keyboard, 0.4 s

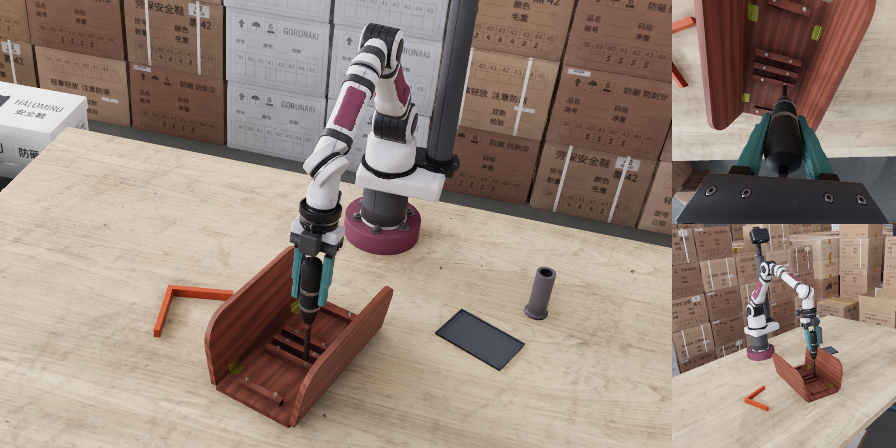R 24 999 1159, -5 99 -13, 92 0 -38, 37. Camera 1195, 4 59 81, 100 -7 0

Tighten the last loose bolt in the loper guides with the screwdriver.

> a18 r4 w11 x10
